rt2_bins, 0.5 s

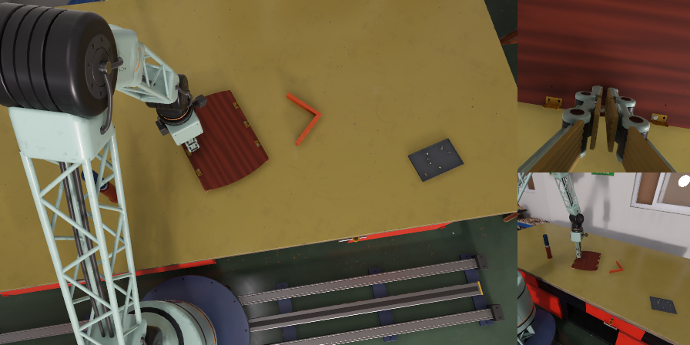R 595 -155 48, 0 -1 -100, -93 -37 0, 6. Base. Camera 107 -308 1235, 30 -3 -95, -13 -99 -1

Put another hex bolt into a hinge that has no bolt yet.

0 128 128 127 126 128 130 255 128 128 128
